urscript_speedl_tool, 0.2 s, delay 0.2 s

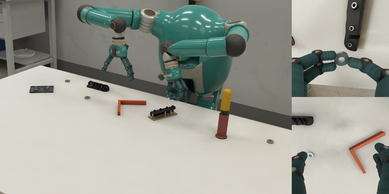R -103 644 1819, 0 100 0, 90 0 -43, 126, tips 0 -75 146, 12 74 147, -12 74 147. L 178 706 1683, 23 91 -33, -53 41 75, 18, tips 0 21 129, 12 -15 130, -12 -14 131. Base. Camera 772, 2 38 92, 100 -5 0

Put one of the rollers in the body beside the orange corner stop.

speedl(in_tool([0.000, 0.000, 0.000, 0.00, 0.00, 0.00]), a=5) # right
rq_move(0) # right
set_thumb([0.000, 0.000, 0.000]) # right
set_index([0.000, 0.000, 0.000]) # right
set_middle([0.000, 0.000, 0.000]) # right
speedl(in_tool([0.013, 0.018, 0.015, 0.04, 0.01, -0.01]), a=5) # left
rq_move(248) # left
set_thumb([0.000, 0.000, 0.000]) # left
set_index([0.000, 0.000, 0.000]) # left
set_middle([0.000, 0.000, 0.000]) # left
set_base([0.000, 0.000, 0.00])
